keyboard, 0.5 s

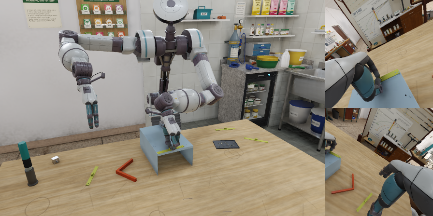R -344 443 988, 0 100 0, 33 0 -94, 119, tips 21 -13 152, 30 130 154, 6 130 154. L 40 610 973, 0 99 -13, -48 11 87, 0, tips 25 -47 133, 27 -70 136, 9 -56 78. Base. Camera 752, 0 37 93, 100 1 0

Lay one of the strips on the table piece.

L> a1 f1 w2
